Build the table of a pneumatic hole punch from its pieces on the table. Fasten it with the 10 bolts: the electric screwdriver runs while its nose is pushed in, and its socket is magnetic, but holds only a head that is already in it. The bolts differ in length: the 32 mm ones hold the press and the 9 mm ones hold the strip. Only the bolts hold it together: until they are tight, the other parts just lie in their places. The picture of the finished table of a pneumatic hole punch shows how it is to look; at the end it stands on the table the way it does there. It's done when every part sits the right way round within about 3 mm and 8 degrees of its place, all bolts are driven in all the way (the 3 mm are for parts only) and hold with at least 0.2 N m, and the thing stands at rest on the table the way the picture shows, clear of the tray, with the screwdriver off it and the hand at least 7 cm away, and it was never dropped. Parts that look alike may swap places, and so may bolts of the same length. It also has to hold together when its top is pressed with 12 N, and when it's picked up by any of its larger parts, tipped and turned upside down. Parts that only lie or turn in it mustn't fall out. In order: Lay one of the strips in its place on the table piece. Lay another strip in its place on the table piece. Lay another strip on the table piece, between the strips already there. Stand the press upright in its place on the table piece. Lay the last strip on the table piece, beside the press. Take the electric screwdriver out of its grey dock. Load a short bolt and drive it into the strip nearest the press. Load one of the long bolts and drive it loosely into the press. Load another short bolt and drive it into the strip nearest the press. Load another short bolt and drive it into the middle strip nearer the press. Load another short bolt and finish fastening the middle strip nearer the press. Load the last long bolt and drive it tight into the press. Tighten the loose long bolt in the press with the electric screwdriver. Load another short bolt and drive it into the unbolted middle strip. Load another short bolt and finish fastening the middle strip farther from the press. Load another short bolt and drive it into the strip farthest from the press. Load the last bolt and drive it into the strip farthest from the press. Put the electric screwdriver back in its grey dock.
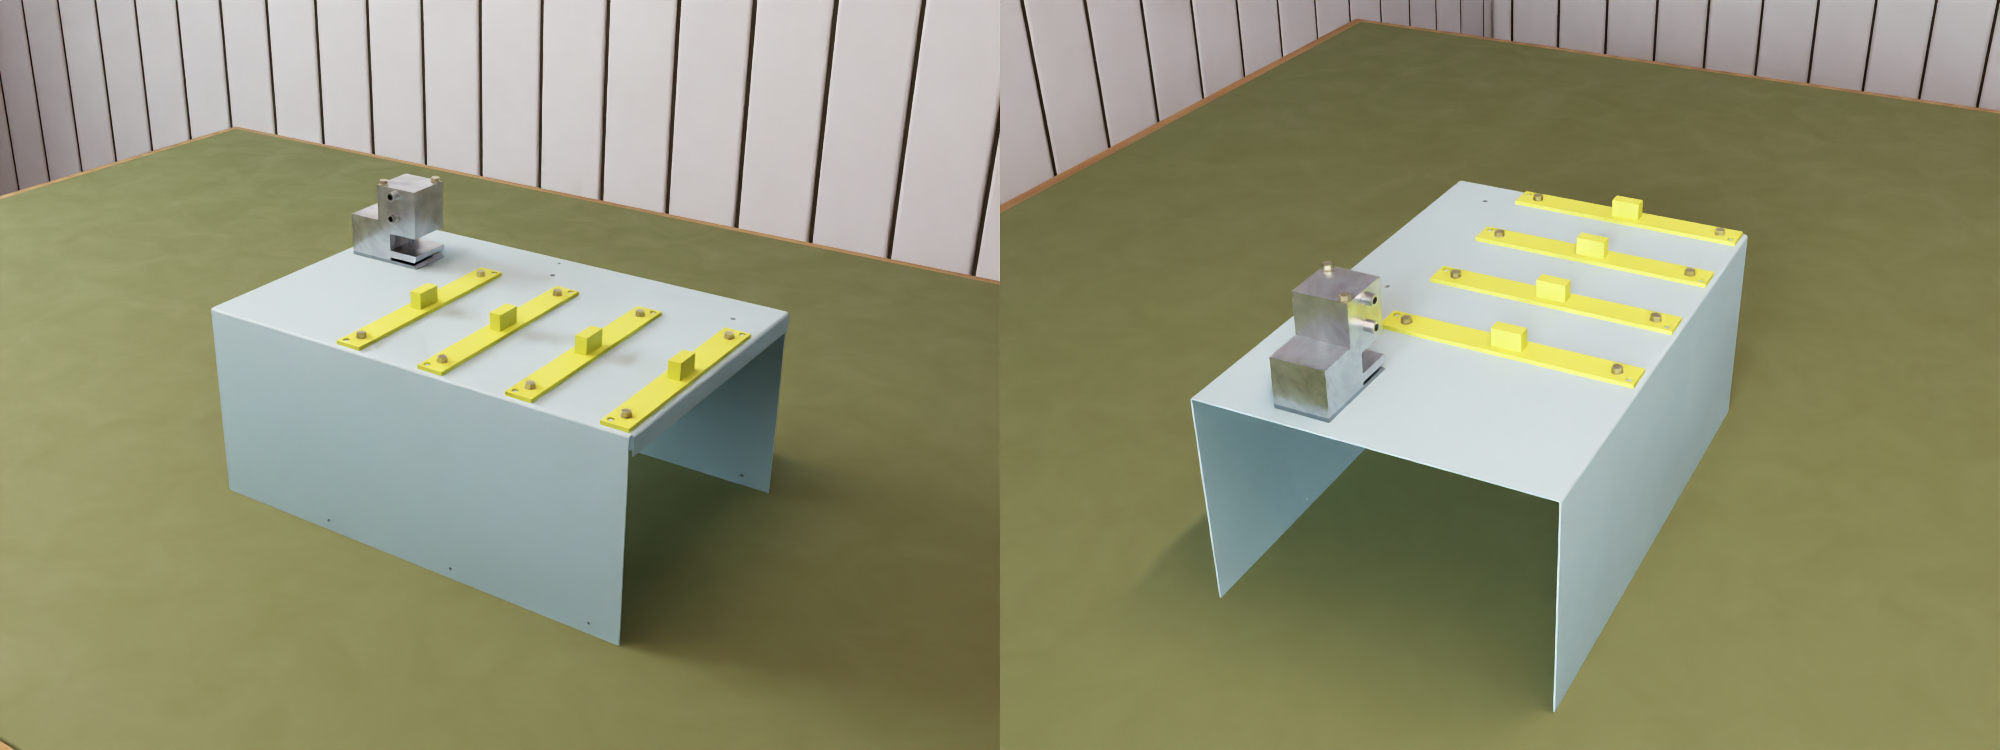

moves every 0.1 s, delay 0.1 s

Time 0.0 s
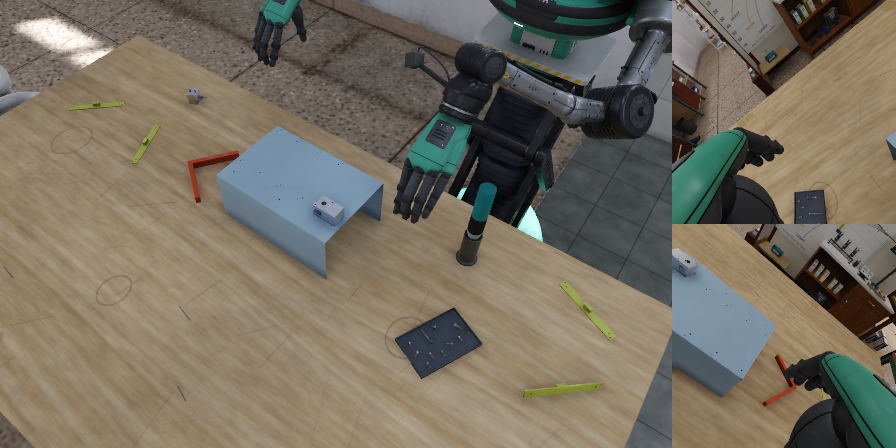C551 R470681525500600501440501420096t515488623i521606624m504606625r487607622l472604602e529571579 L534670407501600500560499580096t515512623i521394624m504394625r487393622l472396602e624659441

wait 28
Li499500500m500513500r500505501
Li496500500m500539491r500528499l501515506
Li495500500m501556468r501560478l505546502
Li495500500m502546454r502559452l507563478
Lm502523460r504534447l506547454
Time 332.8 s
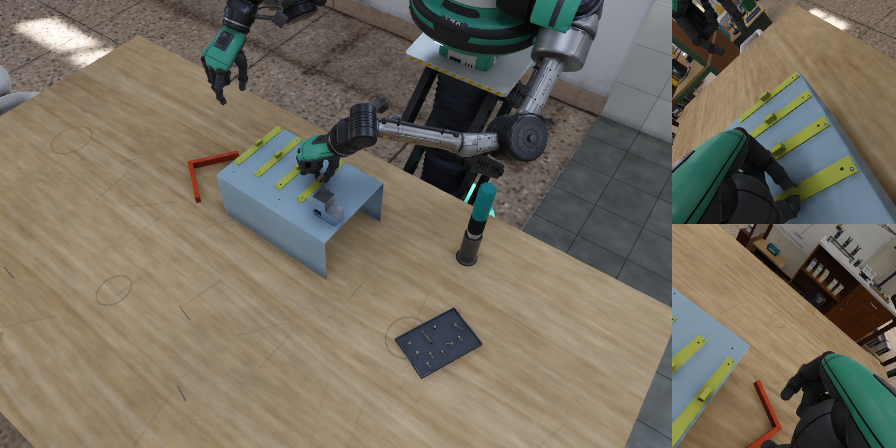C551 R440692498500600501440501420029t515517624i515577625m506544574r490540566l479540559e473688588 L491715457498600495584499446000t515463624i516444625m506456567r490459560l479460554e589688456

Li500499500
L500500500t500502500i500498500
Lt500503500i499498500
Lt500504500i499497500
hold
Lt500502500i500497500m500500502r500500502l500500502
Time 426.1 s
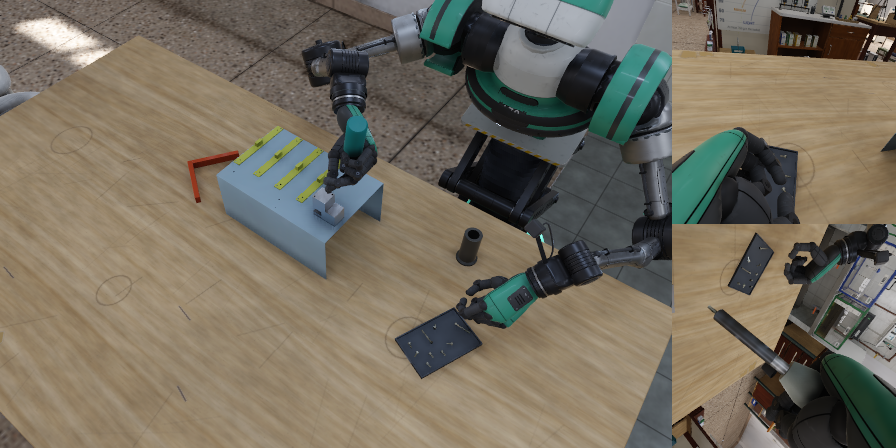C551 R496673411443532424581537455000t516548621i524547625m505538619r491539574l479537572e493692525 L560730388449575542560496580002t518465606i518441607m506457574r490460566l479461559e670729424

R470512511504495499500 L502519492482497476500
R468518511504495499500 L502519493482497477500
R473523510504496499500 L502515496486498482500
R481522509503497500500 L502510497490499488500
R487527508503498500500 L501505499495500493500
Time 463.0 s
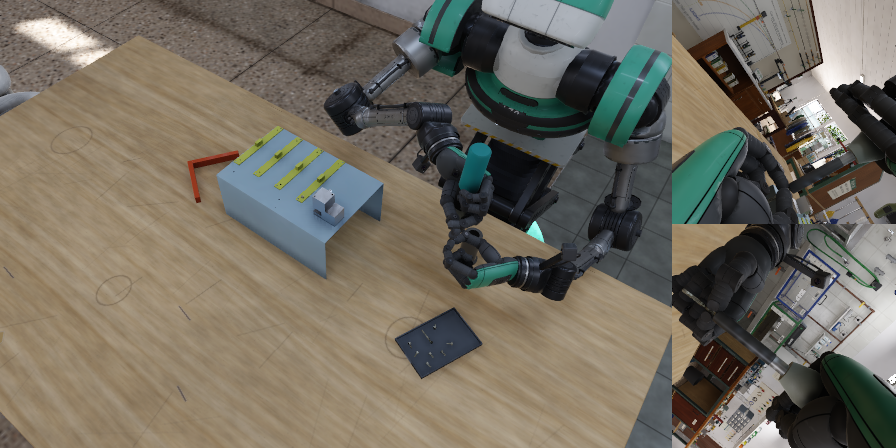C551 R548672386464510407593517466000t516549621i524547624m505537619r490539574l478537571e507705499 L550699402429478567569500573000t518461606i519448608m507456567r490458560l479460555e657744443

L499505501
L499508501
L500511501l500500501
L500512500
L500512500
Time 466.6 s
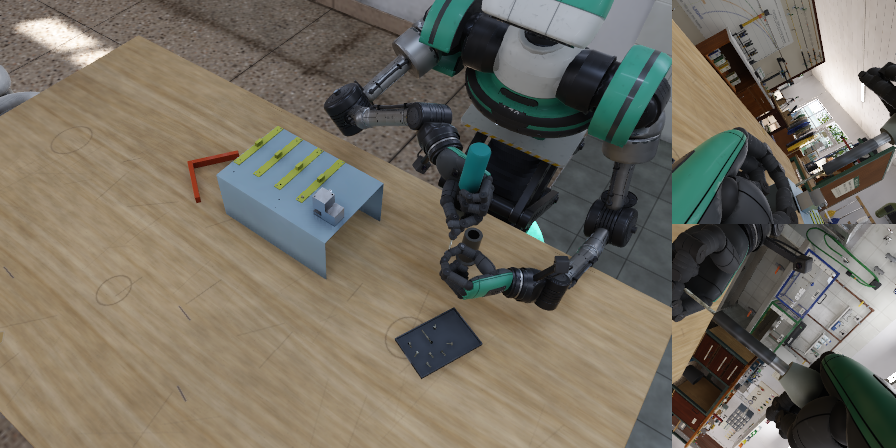C551 R548672386464510407593517466000t516549621i524547625m505537619r490539574l478537571e507705499 L550709402429478567569500573000t518460606i519449608m507456568r490458561l479460556e657746447

hold
hold
hold
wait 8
Lm500500501
L500501500t500500499i500499499m499500502r500501501l500501501
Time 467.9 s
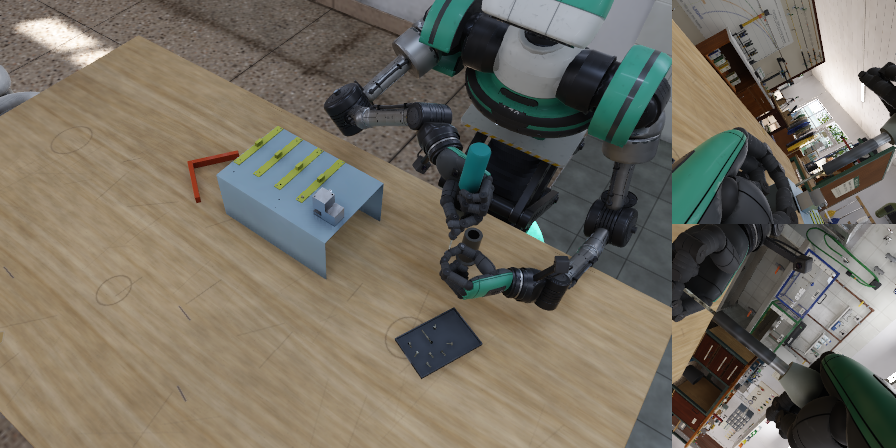C551 R548672386464510407593517466000t516549621i524547625m505537619r490539574l478537571e507705499 L550709402429478567569500573000t518460606i519449608m507456568r490458561l479460556e657746447

Lt500501500i499496500r500501503l500500502
Lt500505500i499491500m500499503r500502503l500500502
L500500501t500505501m500500502r500501503l500500502
L500501501m500500502r500500502l500501502
L501501500m500500502
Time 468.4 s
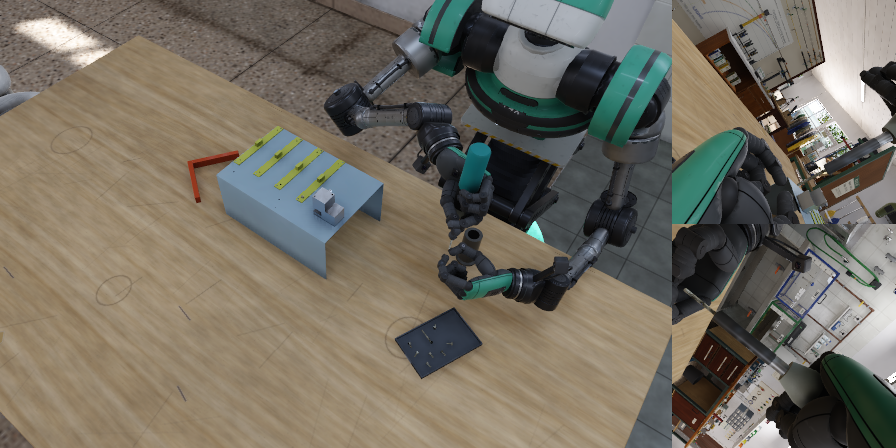C551 R548672386464510407593517466000t516549621i524547625m505537619r490539574l478537571e507705499 L550709402429478567569500573001t518465606i519441608m506456572r490460565l478460558e657746447

L504502497m500500502
R499498501502501500500 L507503494
R494497503506502501500 L512504490
R487496506509502502500 L513504488498500499500
R478494509510503502500 L508504487495500496500
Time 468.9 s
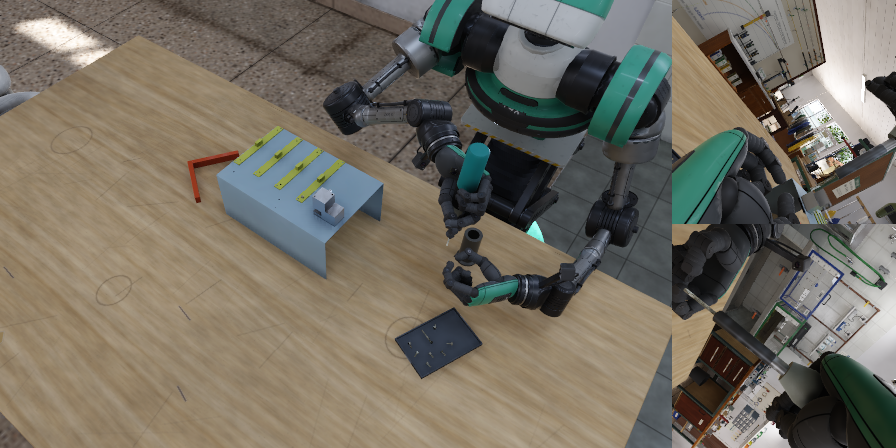C551 R546672386462514408592519465000t516549621i524547625m505537619r490539574l478537571e507704499 L553711399429479567569500573003t518466606i518440608m506456574r490460566l478461559e657746447

R472494512510503502500 L501506487491501492500
R468494514510503502500 L496509483485502486500
R466495514509502502500 L494513479481503482500
R465495513508502502500 L495514475478503480500
R465496513507502501500 L496514475478503480500
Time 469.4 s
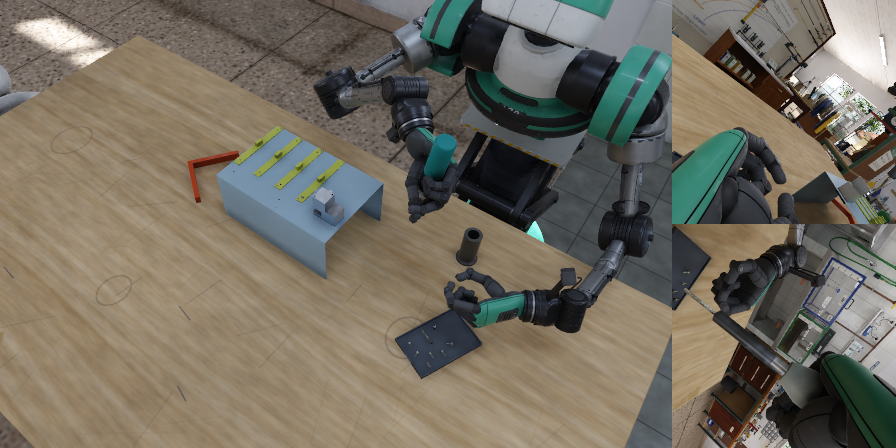C551 R531670393458526413589528465000t516549621i524547625m505537619r490539574l478537571e501696503 L552718390430510571572503570003t518466606i518440608m506456574r490460566l478461559e659740435

R465496514506502501500 L497512477480502482500
R464496515506502501500 L496511480482501483500
R461496517506502501500 L495513480480502482500
R461495517506502501500 L494513479479502481500
R465495515505501501500 L493512480481502482500
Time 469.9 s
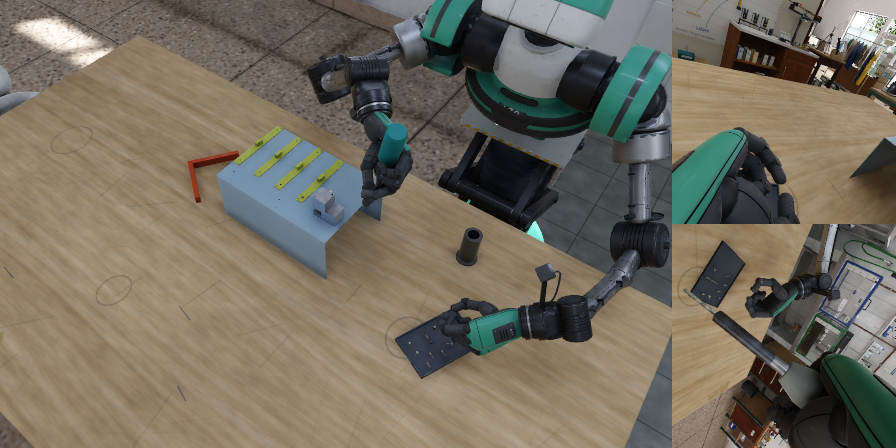C551 R511669401454533417587534465000t516549621i524547625m505537619r490539574l478537571e496692511 L550727379444555562576504565003t518466606i518440608m506456574r490460566l478461559e657729420

R470496514505501501500 L493511481482502483500
R469498514505501501500e494493514 L492514481480502482500
R468501514504501500500 L491516480478502481500
R471508513504501500500 L490516481477503480500
R478514509503501500500 L491514482479503481500
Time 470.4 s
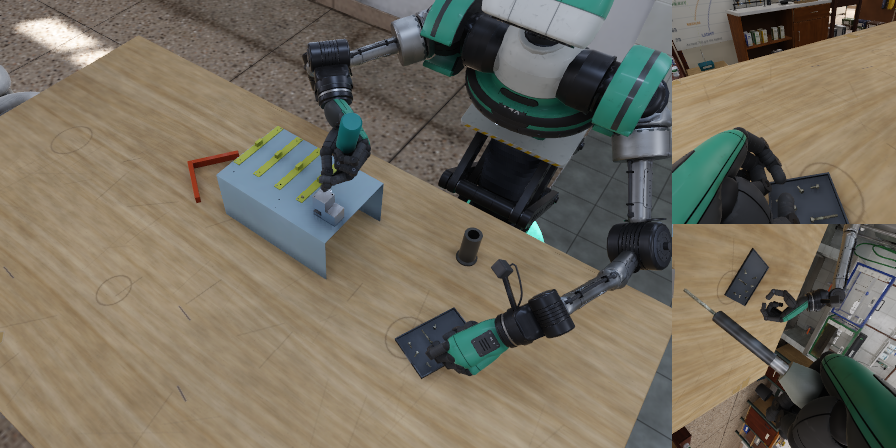C551 R494669409453538421586538466000t516549621i524547624m505537619r490539574l478537571e493689518 L547736367470588537579502561003t518466606i518440608m506456574r490460566l478461559e649718411

R487517505502501500500 L494510486484502485500
R495515503501501500500 L497506490489501491500
R501508502 L500502495494500496500
hold
L500499501
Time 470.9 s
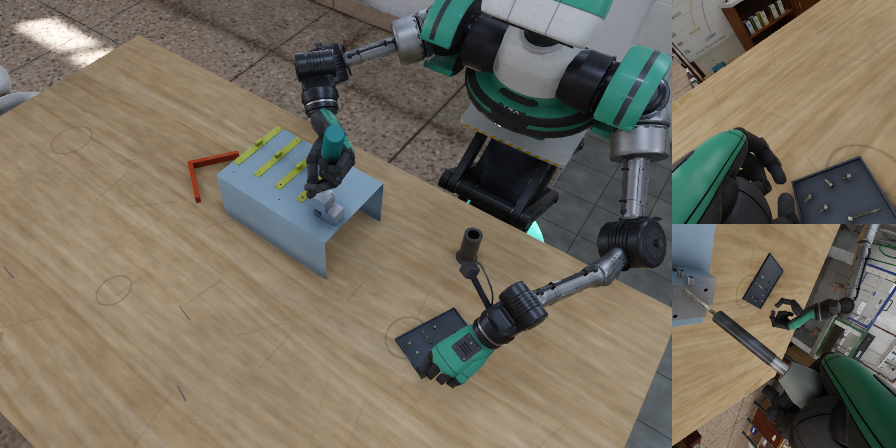C551 R490677411451539422586539466000t516549621i524547624m505537619r490539574l478537571e493692523 L545741361488598518581499559003t518466606i518440608m506456574r490460566l478461559e642713408

hold
hold
hold
hold
hold
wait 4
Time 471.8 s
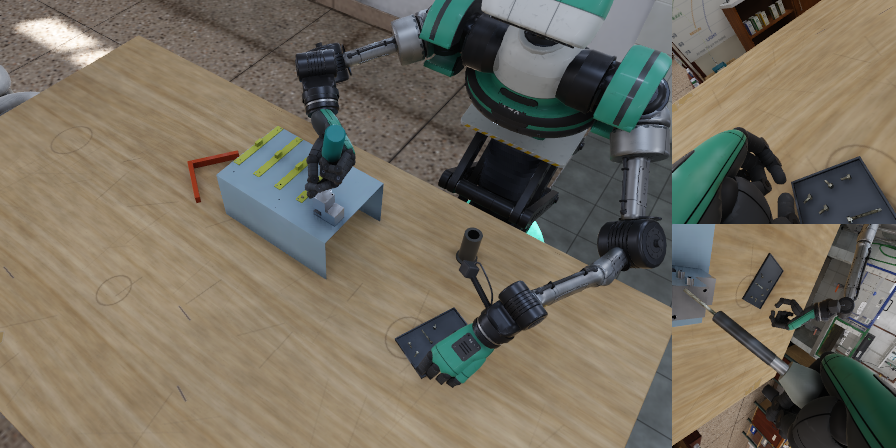C551 R490676411451539422586539466000t516549621i524547624m505537619r490539574l478537571e493692523 L545741361488598518581499559003t518466606i518440608m506456574r490460566l478461559e642713408

hold
hold
hold
hold
hold
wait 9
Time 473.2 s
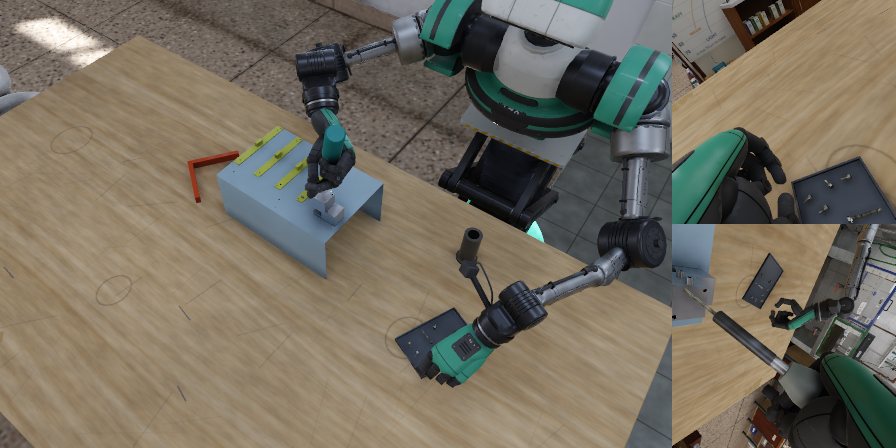C551 R490676411451539422586539466000t516549621i524547624m505537619r490539574l478537571e493692523 L545741361488598518581499559003t518466606i518440608m506456574r490460566l478461559e642713408

hold
hold
hold
hold
hold
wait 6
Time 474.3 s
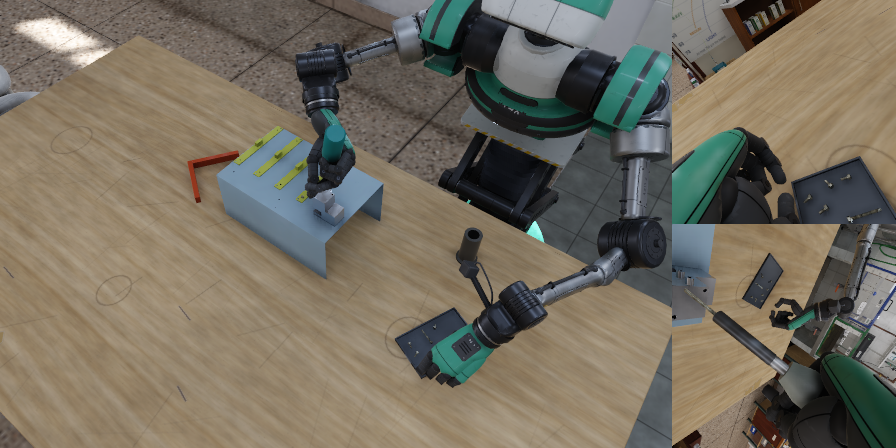C551 R490676411451539422586539466000t516549621i524547624m505537619r490539574l478537571e493692523 L545741361488598518581499559003t518466606i518440608m506456574r490460566l478461559e642713408

hold
hold
hold
hold
hold
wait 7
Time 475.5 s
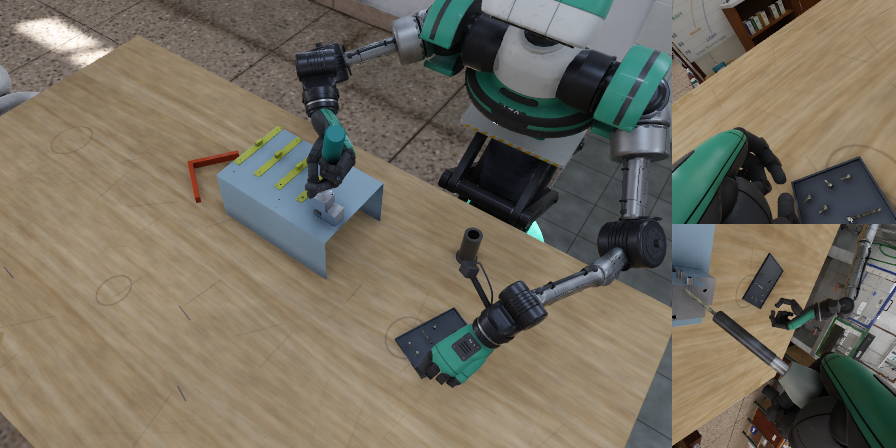C551 R490676411451539422586539466000t516549621i524547624m505537619r490539574l478537571e493692523 L545741361488598518581499559003t518466606i518440608m506456574r490460566l478461559e642713408

hold
hold
hold
hold
hold
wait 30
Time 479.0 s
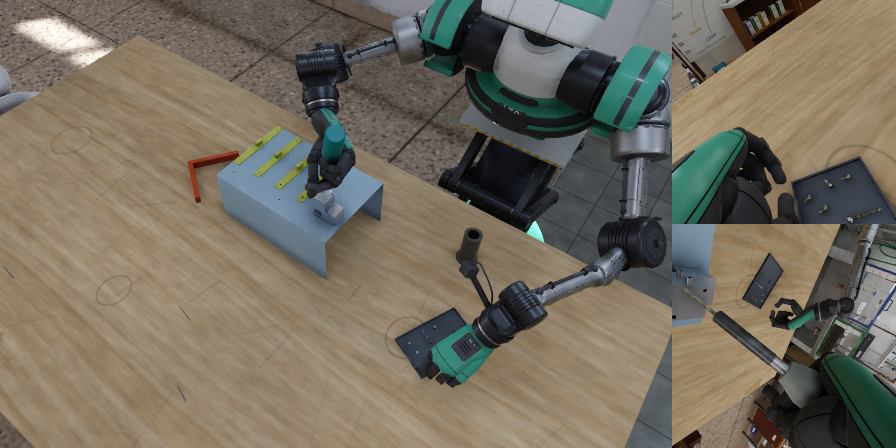C551 R490676411451539422586539466000t516549621i524546624m505537619r490539574l478537571e493692523 L545741361488598518581499559003t518466606i518440608m506456574r490460566l478461559e642713408

hold
hold
hold
hold
hold
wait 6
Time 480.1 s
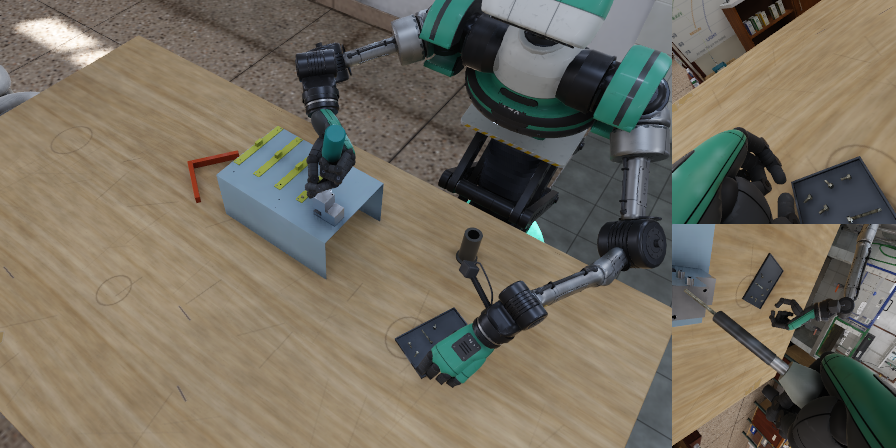C551 R490676411451539422586539466000t516549621i524546624m505537619r490539574l478537571e493692523 L545741361488598518581499559003t518466606i518440608m506456574r490460566l478461559e642713408

hold
hold
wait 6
R500499500
R498499498
R495499496
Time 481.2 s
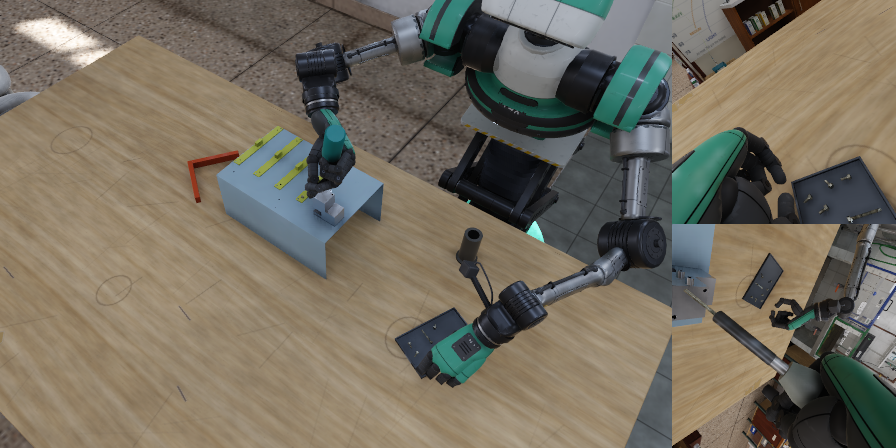C551 R490676411451539422586539466000t516549621i524546624m505537619r490539574l478537571e493692522 L545741361488598518581499559003t518466606i518440608m506456574r490460566l478461559e642713408

R493500494
R491501493
R492500492
R493500493
hold
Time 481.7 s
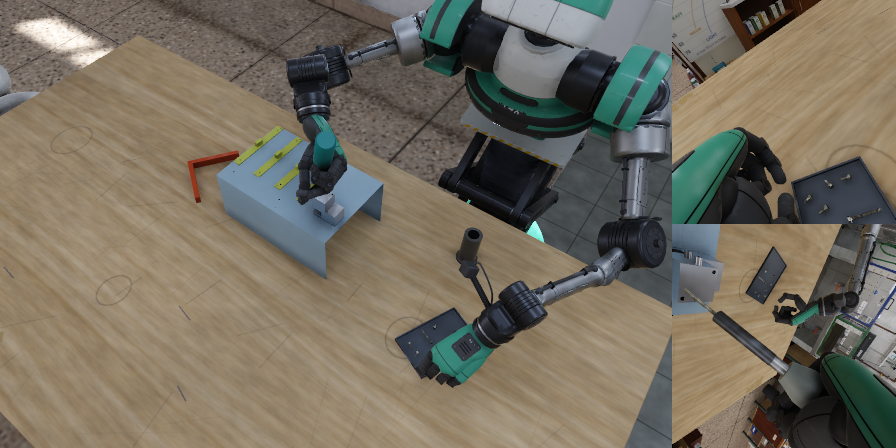C551 R485677407451539422586539466000t516549621i524546624m505537619r490539574l478537571e493692519 L545741361488598518581499559003t518466606i518440608m506456574r490460566l478461559e642713408

R499501500
hold
R500500501
R501500501
hold
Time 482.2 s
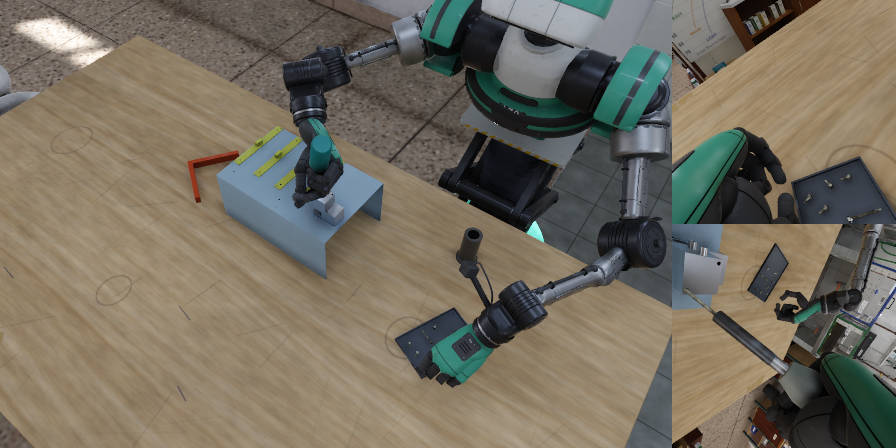C551 R484678406451539422586539466000t516549621i524546624m505537619r490539574l478537571e494692519 L545741361488598518581499559003t518466606i518440608m506456574r490460566l478461559e642713408

hold
R499499500
hold
hold
R502499500
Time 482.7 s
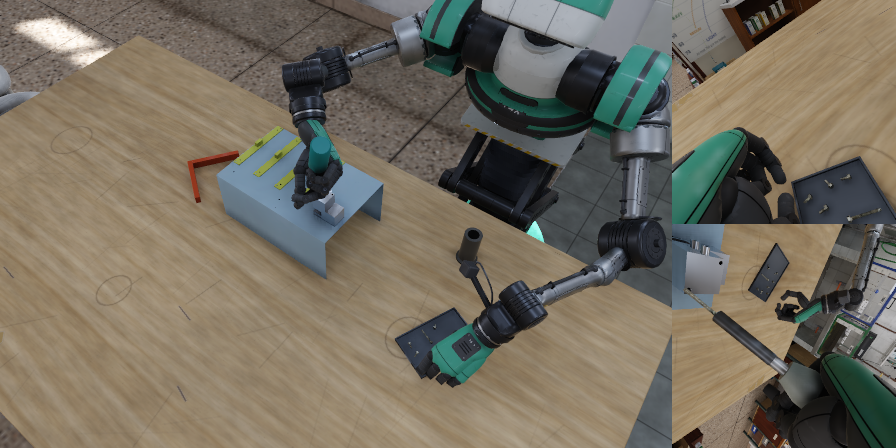C551 R484678406451539422586539466000t516549621i524546624m505537619r490539574l478537571e494692519 L545741361488598518581499559003t518466606i518440608m506456574r490460566l478461559e642713408

R503499500
hold
hold
R500499500
hold
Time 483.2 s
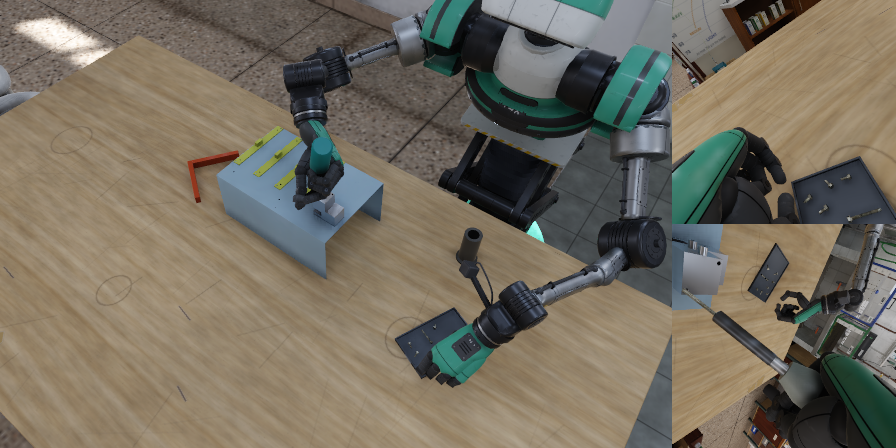C551 R485678406451539422586539466000t516549621i524546624m505537619r490539574l478537571e494692519 L545741361488598518581499559003t518466606i518440608m506456574r490460566l478461559e642713408

R500500500
R501499501
R500496505496500499500
R499493509491500498500
R497490513487500497500
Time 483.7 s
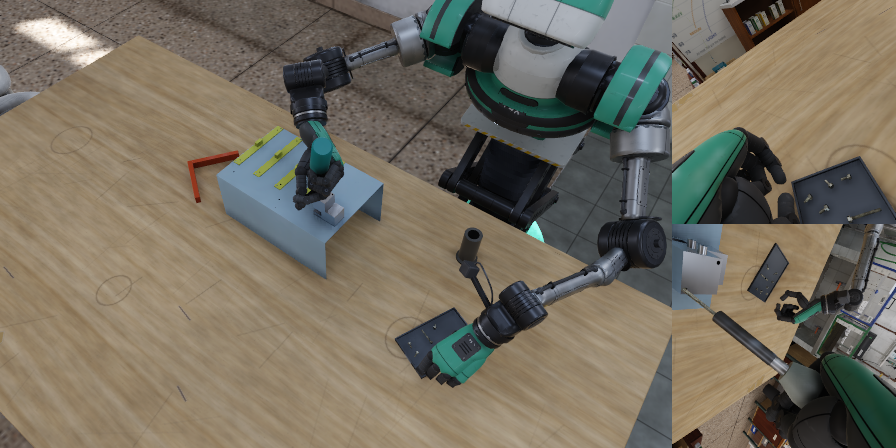C551 R485678406452538421586538466000t516549621i524546624m505537619r490539574l478537571e494693519 L545741361488598518581499559003t518466606i518440608m506456574r490460566l478461559e642713408

R496489516485500496500
R496489518485500497500
R496490518486500497500
R497492517487500497500
R497494516488500497500
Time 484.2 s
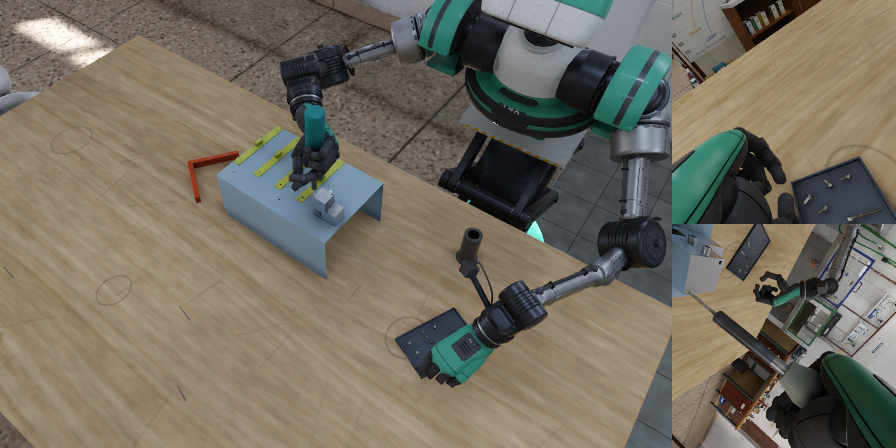C551 R483673413453520414587524457000t516549621i524546624m505537619r490539574l478537571e494700533 L545741361488598518581499559003t518466606i518440608m506456574r490460566l478461559e642713408

R498496511492500498500
hold
hold
hold
hold
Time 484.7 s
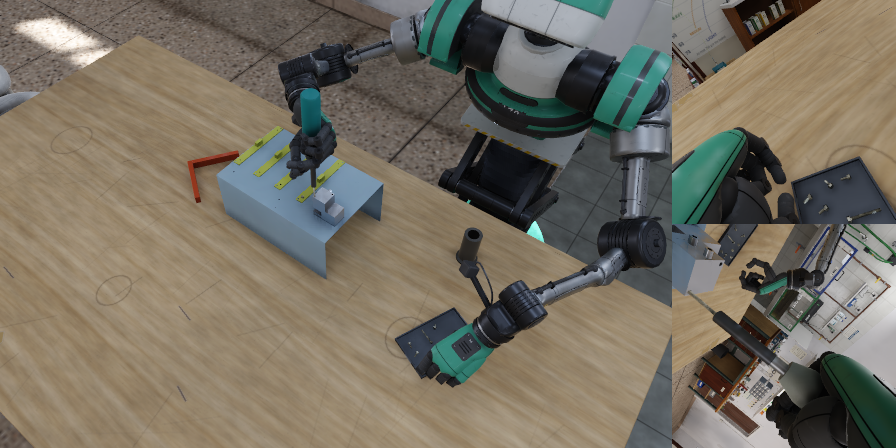C551 R482671418453510412588516455000t516549621i524546624m505537619r490539574l478537571e495704540 L545741361488598518581499559003t518466606i518440608m506456574r490460566l478461559e642713408

hold
R501500501
R501502501
R501503501
R500504501e500500504
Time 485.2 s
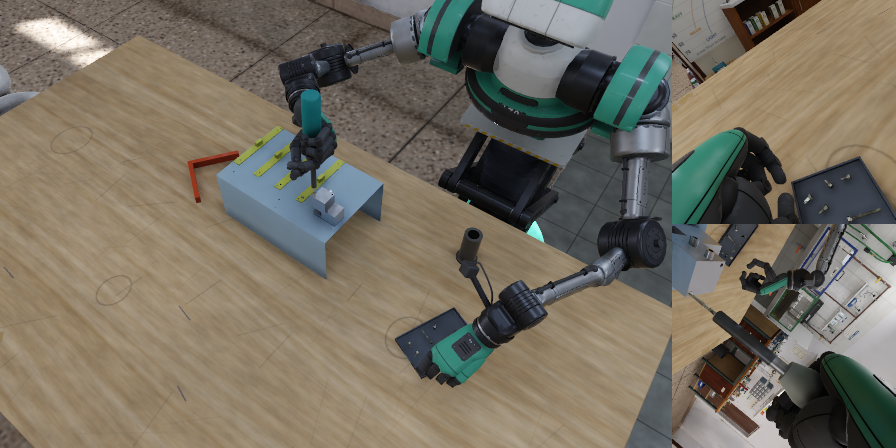C551 R482672418453510412588516455000t516549621i524546624m505537619r490539574l478537571e495704540 L545741361488598518581499559003t518466606i518440608m506456574r490460566l478461559e642713408

R500504501
R500504501
R501504500
R501504500
R501504500500499500500
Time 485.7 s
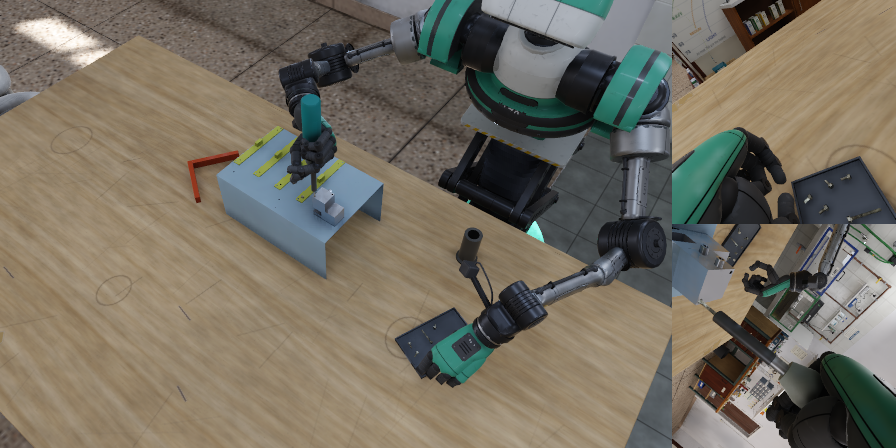C551 R482674418453510412588516455000t516549621i524546624m505537619r490539574l478537571e495704541 L545741361488598518581499559003t518466606i518440608m506456574r490460566l478461559e642713408

R501502501
R500502501
hold
hold
R500499500
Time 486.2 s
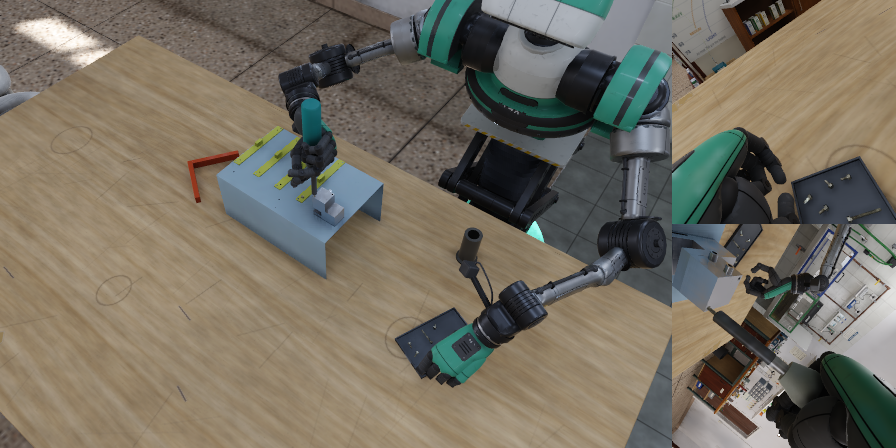C551 R482676418454509412588516455000t516549621i524546624m505537619r490539574l478537571e496705542 L545741361488598518581499559003t518466606i518440608m506456574r490460566l478461559e642713408

hold
R500500501
hold
hold
hold
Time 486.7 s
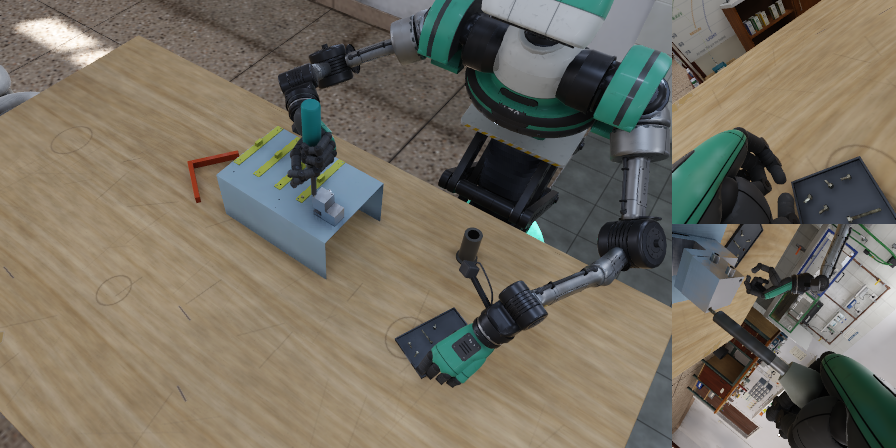C551 R482677418454509412588516455000t516549621i524546624m505537619r490539574l478537571e496706542 L545741361488598518581499559003t518466606i518440608m506456574r490460566l478461559e642713408

hold
hold
R500500501
hold
hold
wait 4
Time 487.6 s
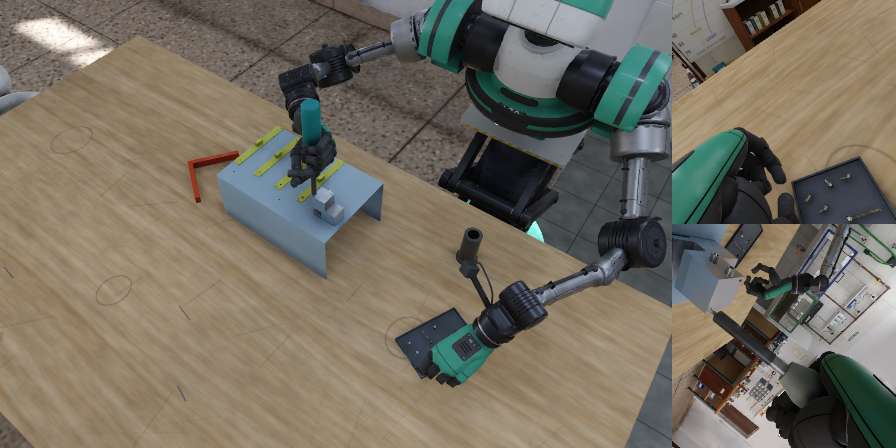C551 R482677418454510412588516455000t516549621i524546624m505537619r490539574l478537571e496705542 L545741361488598518581499559003t518466606i518440608m506456574r490460566l478461559e642713408

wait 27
R500502500
R500503500
hold
R500503500
hold
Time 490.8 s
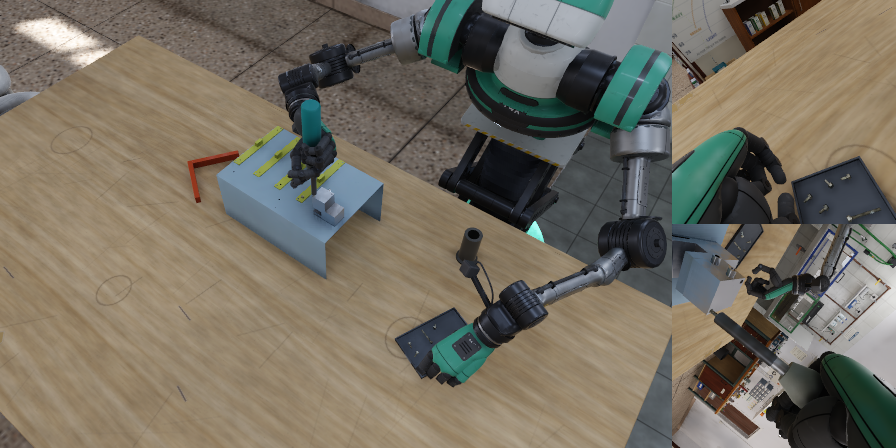C551 R482677418454510412588516455000t516549621i524546624m505537619r490539574l478537571e496706542 L545741361488598518581499559003t518466606i518440608m506456574r490460566l478461559e642713408

R500503500
R500503501
hold
R500503500
hold
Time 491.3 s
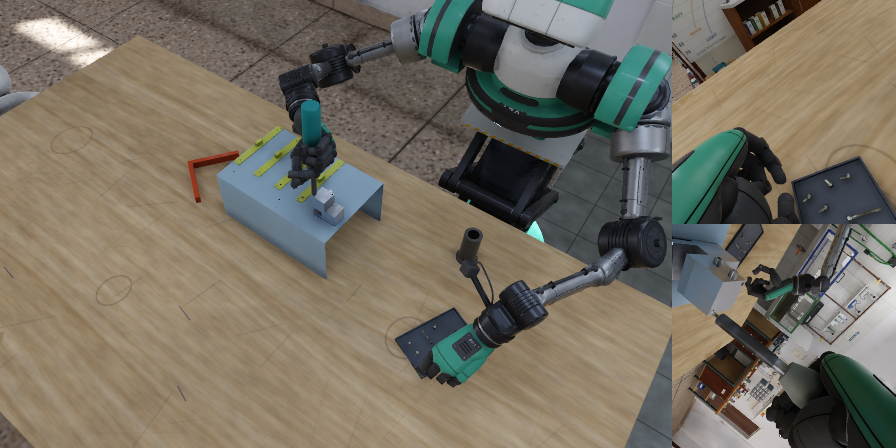C551 R482677418454510412588516455000t516549621i524546624m505537619r490539574l478537571e496706542 L545741361488598518581499559003t518466606i518440608m506456574r490460566l478461559e642713408

R500504499
hold
hold
hold
hold
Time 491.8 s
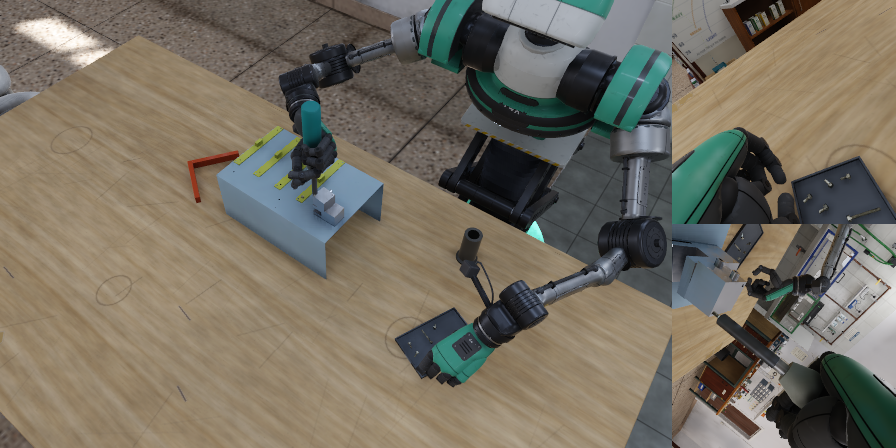C551 R482678418454511412588516456000t516549621i524546624m505537619r490539574l478537571e496706542 L545741361488598518581499559003t518466606i518440608m506456574r490460566l478461559e642713408

hold
hold
hold
R499504500
hold
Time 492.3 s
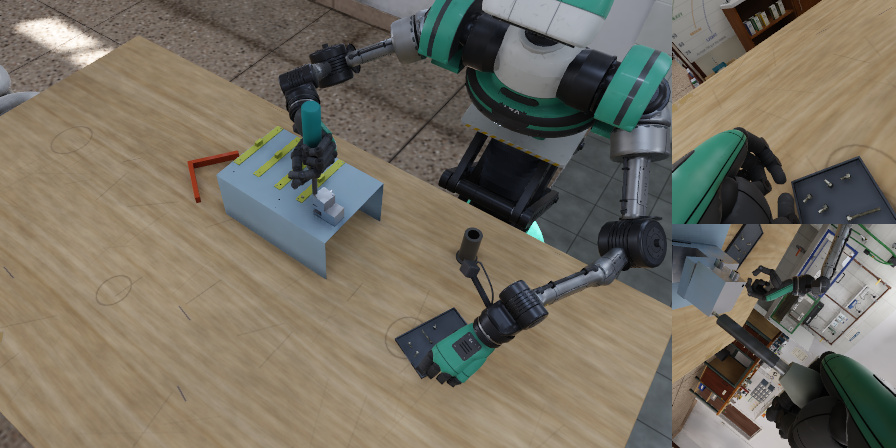C551 R482678418454511412588516456000t516549621i524546624m505537619r490539574l478537571e496706542 L545741361488598518581499559003t518466606i518440608m506456574r490460566l478461559e642713408

hold
R500503499
hold
hold
hold
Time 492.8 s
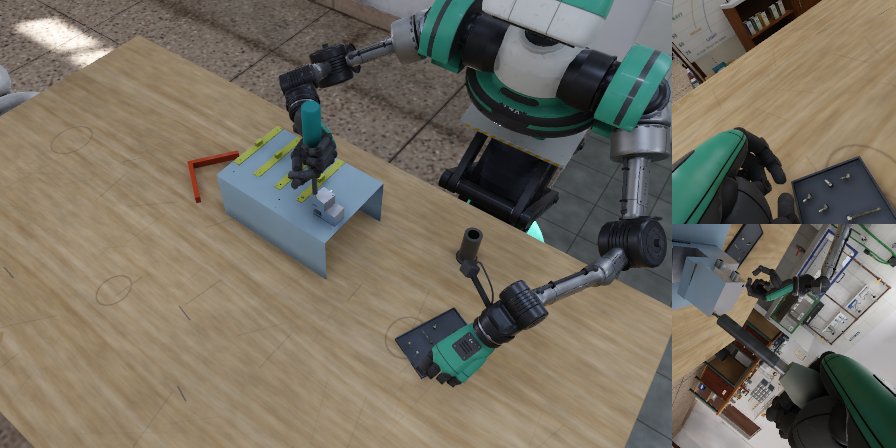C551 R482678418454511412588516456000t516549621i524546624m505537619r490539574l478537571e496706542 L545741361488598518581499559003t518466606i518440608m506456574r490460566l478461559e642713408

hold
Ri490475485e511523487
hold
hold
Ri490474484
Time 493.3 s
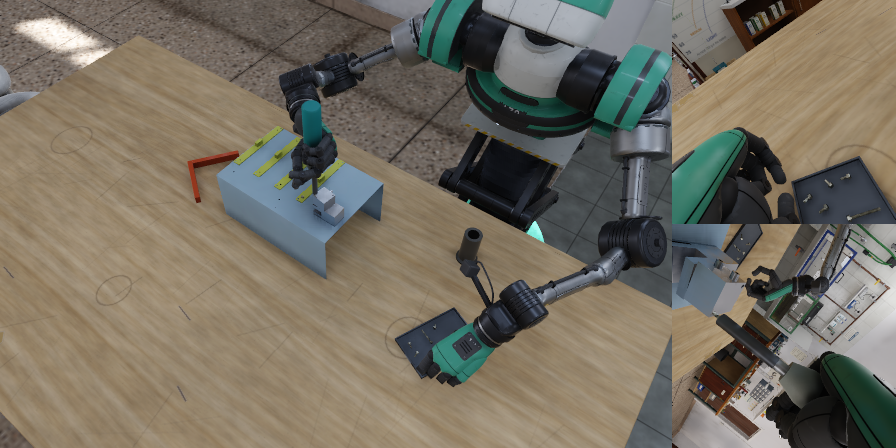C551 R482678418454511412588516456000t516549621i524547625m505537619r490539574l478537571e498711538 L545741361488598518581499559003t518466606i518440608m506456574r490460566l478461559e642713408

R499504500
hold
hold
hold
Ri490475484
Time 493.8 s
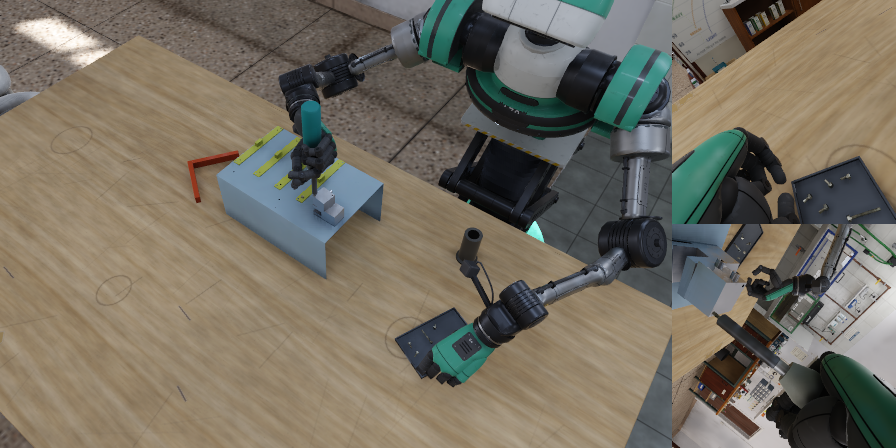C551 R482678418454511412588516455000t516549621i524547625m505537619r490539574l478537571e498711538 L545741361488598518581499559003t518466606i518440608m506456574r490460566l478461559e642713408

hold
hold
hold
hold
hold
